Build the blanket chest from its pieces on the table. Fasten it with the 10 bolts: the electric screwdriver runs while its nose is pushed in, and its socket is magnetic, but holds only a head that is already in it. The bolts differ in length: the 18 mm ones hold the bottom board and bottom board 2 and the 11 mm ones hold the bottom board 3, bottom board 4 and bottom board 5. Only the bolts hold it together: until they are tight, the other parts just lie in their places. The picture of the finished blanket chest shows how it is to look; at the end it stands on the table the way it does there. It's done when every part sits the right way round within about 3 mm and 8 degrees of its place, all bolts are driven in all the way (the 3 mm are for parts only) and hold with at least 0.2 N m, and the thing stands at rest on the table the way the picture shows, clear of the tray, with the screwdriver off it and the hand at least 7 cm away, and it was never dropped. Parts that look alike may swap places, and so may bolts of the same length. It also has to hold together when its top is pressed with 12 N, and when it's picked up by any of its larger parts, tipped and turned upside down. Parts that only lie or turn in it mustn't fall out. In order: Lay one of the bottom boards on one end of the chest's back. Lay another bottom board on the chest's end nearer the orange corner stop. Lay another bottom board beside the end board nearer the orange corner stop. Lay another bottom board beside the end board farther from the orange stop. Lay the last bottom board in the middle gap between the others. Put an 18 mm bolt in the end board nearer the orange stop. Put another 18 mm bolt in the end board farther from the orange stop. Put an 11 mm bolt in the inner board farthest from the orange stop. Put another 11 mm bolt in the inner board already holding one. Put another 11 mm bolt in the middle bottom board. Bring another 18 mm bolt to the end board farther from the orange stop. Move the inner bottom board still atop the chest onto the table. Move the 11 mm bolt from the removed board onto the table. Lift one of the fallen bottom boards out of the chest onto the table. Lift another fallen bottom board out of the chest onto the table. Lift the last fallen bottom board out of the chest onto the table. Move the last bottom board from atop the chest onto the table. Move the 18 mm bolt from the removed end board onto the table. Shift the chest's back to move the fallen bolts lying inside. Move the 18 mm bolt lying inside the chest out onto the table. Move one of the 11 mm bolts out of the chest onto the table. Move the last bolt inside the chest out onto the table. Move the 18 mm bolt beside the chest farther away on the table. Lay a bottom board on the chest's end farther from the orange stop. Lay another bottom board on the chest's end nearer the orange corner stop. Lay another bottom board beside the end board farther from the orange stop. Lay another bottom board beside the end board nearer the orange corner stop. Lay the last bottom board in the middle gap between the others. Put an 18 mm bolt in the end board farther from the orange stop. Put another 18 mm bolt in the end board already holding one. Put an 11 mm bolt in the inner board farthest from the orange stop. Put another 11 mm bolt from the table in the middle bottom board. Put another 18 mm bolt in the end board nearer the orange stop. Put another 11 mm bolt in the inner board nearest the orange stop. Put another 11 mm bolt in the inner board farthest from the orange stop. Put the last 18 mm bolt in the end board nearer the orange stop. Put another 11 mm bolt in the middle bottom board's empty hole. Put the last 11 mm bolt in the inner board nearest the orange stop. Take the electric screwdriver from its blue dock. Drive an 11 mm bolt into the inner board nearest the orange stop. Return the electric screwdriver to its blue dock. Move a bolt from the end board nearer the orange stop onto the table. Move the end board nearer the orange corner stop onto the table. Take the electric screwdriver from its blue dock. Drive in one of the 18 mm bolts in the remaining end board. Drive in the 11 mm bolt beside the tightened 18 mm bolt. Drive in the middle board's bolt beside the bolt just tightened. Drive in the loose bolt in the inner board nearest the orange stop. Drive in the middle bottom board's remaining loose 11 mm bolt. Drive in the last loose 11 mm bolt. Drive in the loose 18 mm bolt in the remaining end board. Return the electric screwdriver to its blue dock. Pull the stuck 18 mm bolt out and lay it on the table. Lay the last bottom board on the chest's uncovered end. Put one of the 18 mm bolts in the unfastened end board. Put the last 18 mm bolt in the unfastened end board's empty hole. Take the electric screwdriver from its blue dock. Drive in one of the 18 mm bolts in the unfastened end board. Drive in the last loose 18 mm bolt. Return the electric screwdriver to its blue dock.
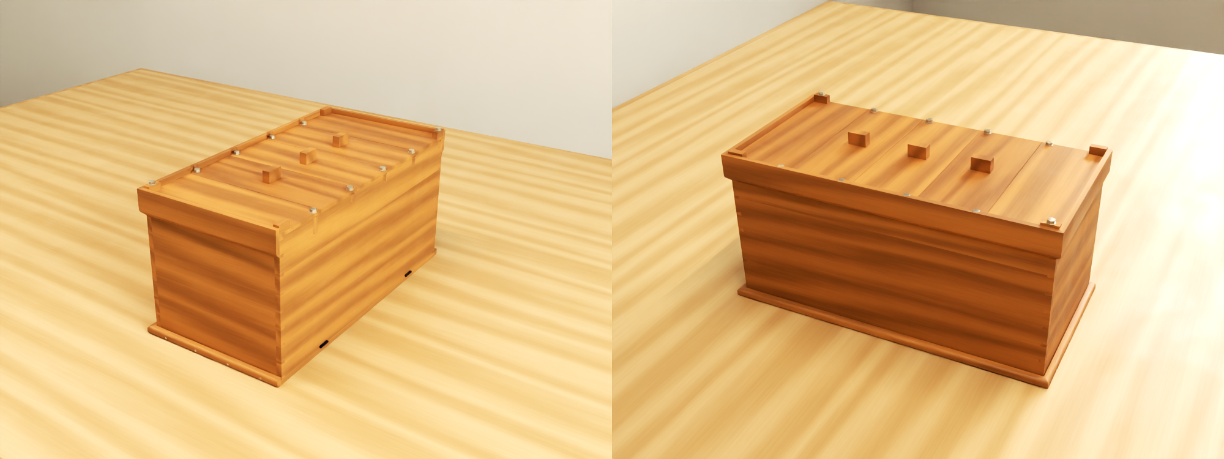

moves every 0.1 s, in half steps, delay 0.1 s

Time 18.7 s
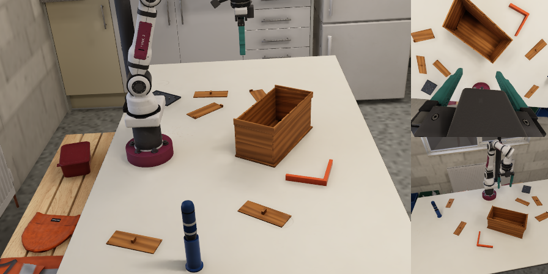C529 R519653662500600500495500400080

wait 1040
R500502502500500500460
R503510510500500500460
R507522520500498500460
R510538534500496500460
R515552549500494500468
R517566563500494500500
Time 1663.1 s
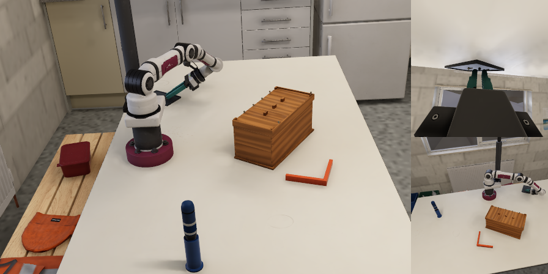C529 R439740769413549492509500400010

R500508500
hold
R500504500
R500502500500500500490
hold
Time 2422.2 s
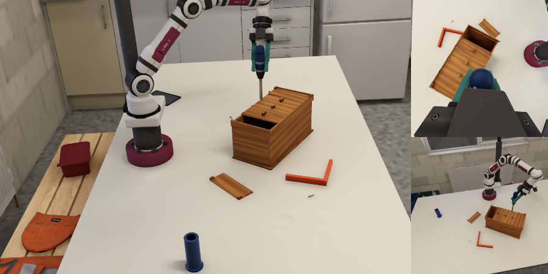C529 R535679675489587451403500522033

hold
hold
hold
R500504502
R500506502
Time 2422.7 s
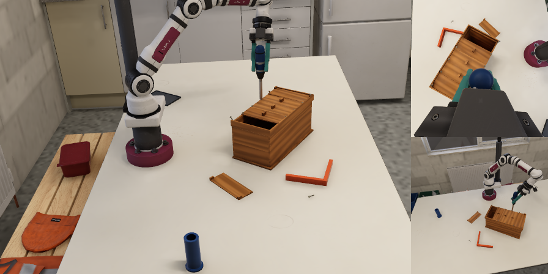C529 R535679675489587451402499522033

R500506500
hold
hold
hold
R502504500
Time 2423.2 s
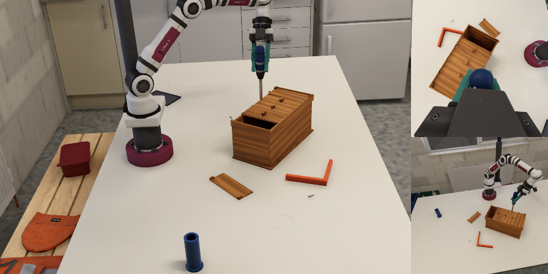C529 R535679675489587452402500522033

hold
hold
hold
R500504500
hold
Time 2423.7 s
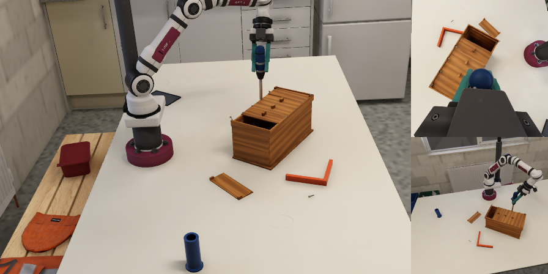C529 R535679675488587452402499522033

hold
hold
R502506500
hold
hold
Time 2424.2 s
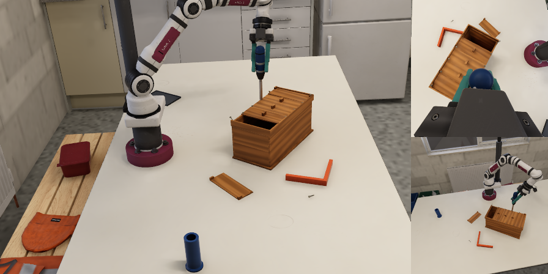C529 R535680675488587452402499522033

hold
hold
R500504502
hold
hold
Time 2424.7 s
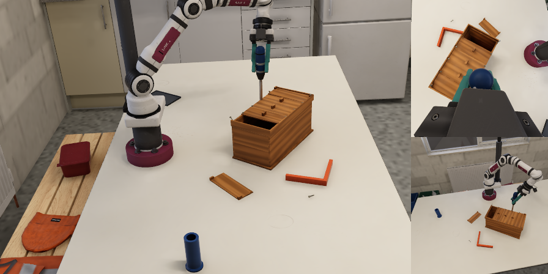C529 R535680675488587452402499522033

hold
hold
hold
hold
hold
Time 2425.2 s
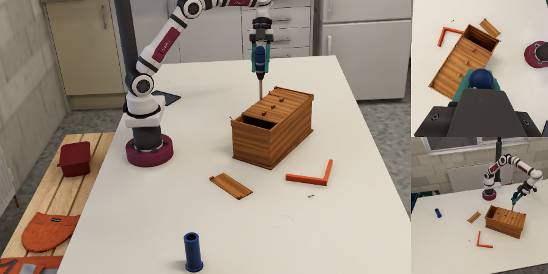C529 R535680675489587451402499521033

hold
hold
hold
hold
hold
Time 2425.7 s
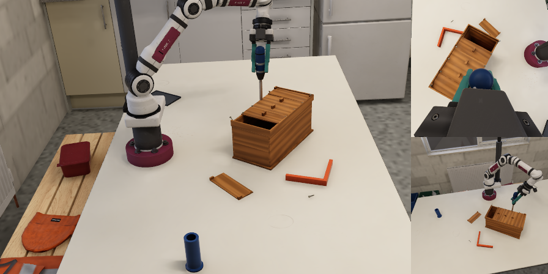C529 R535680675488587451402499522033

hold
hold
hold
hold
hold
hold
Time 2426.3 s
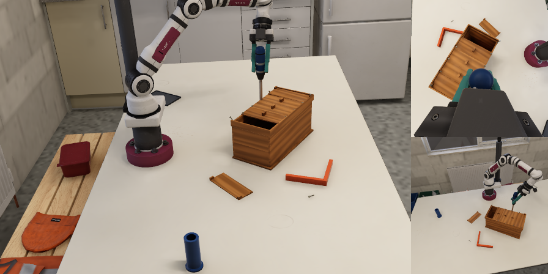C529 R535680675488587451402499522033

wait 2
R502502500
R502498500502496500500
R500492500500492498500
R502488500500494498500
R502484500
R502486500
